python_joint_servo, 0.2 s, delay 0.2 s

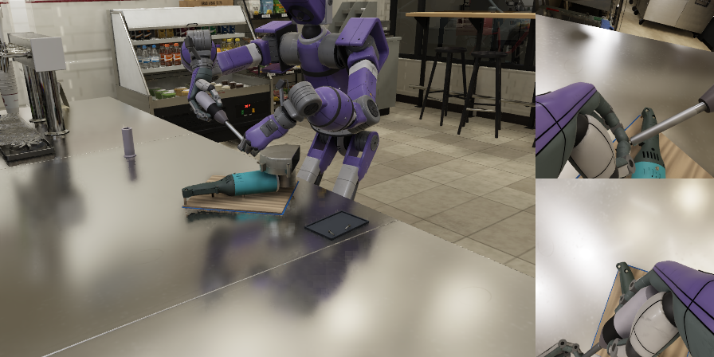R joints 108 18 -56 75 71 -90 127, 632 26 269, 6 83 -55, 36 -53 -77, 29, tips 16 23 124, 24 66 125, 7 67 126, -10 43 56. L joints 81 27 -18 67 71 -85 21, 632 157 177, -29 -67 -68, -96 18 23, 0, tips 18 -40 106, 19 -52 108, 6 -45 63, -10 -43 56. Torso joints 385. Base. Camera 1616 1043 572, -72 -60 -34, -63 77 -2
right.servo_j([1.876, 0.310, -0.973, 1.315, 1.232, -1.568, 2.221])
right.gripper.move(0.029)
right.move_thumb(0.016, 0.023, 0.124)
right.move_index(0.024, 0.066, 0.125)
right.move_middle(0.007, 0.067, 0.126)
right.move_ring(-0.010, 0.043, 0.056)
left.servo_j([1.422, 0.463, -0.312, 1.172, 1.235, -1.479, 0.372])
left.gripper.move(0.000)
left.move_thumb(0.018, -0.040, 0.106)
left.move_index(0.019, -0.052, 0.108)
left.move_middle(0.006, -0.045, 0.063)
left.move_ring(-0.010, -0.043, 0.056)
torso.move(0.385)
base.move(0.000, 0.000, 0.000)

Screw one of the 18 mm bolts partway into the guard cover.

right.servo_j([1.871, 0.299, -0.978, 1.315, 1.225, -1.562, 2.228])
right.gripper.move(0.014)
right.move_thumb(0.018, 0.052, 0.115)
right.move_index(0.021, 0.049, 0.119)
right.move_middle(0.006, 0.051, 0.119)
left.servo_j([1.423, 0.461, -0.313, 1.178, 1.236, -1.479, 0.377])
left.move_thumb(0.021, -0.053, 0.098)
left.move_index(0.021, -0.042, 0.101)
left.move_ring(-0.010, -0.042, 0.056)
